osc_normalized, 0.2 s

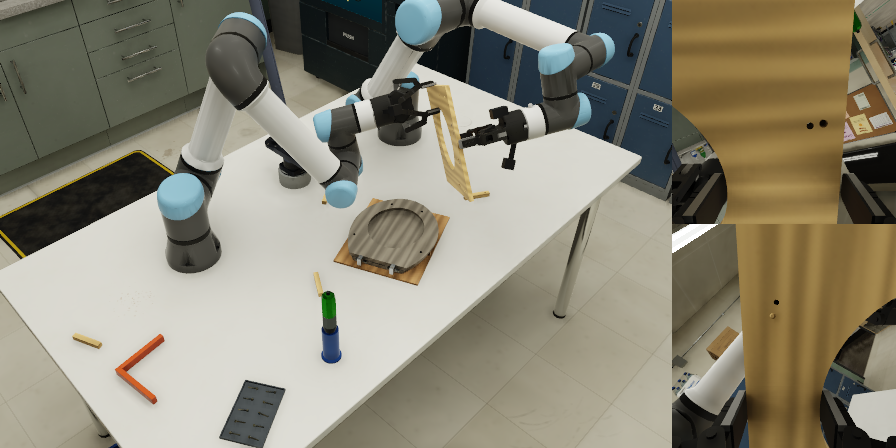R 406 132 393, 58 79 20, 48 -14 -87, 55. L 557 63 367, -58 -79 -19, 66 -59 47, 85. Camera 1286 -1002 1202, -56 51 -65, 69 72 -3

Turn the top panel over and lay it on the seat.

[0.000, 0.000, 0.000, 0.000, 0.000, 0.000, -0.03, 0.059, 0.075, 0.019, 0.000, 0.000, 0.000, -1.00]
